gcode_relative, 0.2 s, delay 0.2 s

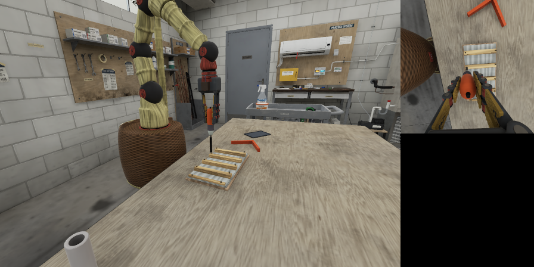R 413 -72 963, 1 0 -100, 100 -8 1, 33. Base. Camera 712 -817 1141, -41 86 -29, 91 42 -3

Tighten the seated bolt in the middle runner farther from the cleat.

G91 G1 X0.1 Y0.0 Z-0.9 A0.0 B0.0 C0.0 S24.0
